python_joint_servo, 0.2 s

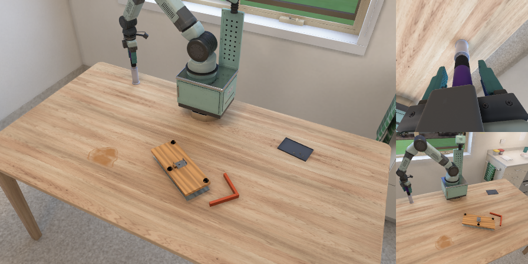R joints 90 40 -9 107 10 34 -65, -59 -498 167, 0 0 -100, -66 -75 0, 62. Camera 1369 608 1160, -68 -32 -66, -44 90 1
arm.servo_j([1.579, 0.696, -0.156, 1.861, 0.181, 0.599, -1.130])
arm.gripper.move(0.062)

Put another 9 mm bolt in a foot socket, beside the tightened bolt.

arm.servo_j([1.569, 0.644, -0.169, 1.857, 0.169, 0.655, -1.120])
